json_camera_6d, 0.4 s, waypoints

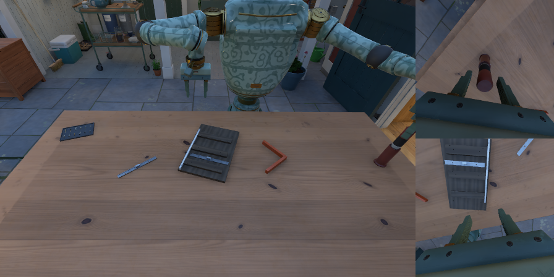R -46 -183 830, -1 72 70, -100 -1 0, 59. L 762 -24 766, -1 72 69, -82 38 -42, 56. Base. Camera 690, 1 -72 -69
{"right": {"position": [-0.046, -0.183, 0.830], "rotation": [-0.006, 0.696, -0.718, -1.000, -0.010, -0.002], "gripper": 0.059}, "left": {"position": [0.762, -0.024, 0.766], "rotation": [0.566, 0.576, -0.589, -0.824, 0.384, -0.416], "gripper": 0.056}, "base": [0.000, 0.000, 0.000]}

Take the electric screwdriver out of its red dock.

{"right": {"position": [-0.046, -0.183, 0.830], "rotation": [-0.006, 0.696, -0.718, -1.000, -0.011, -0.002], "gripper": 0.059}, "left": {"position": [0.762, 0.009, 0.798], "rotation": [0.566, 0.574, -0.591, -0.824, 0.384, -0.416], "gripper": 0.056}, "base": [0.000, 0.000, 0.000]}
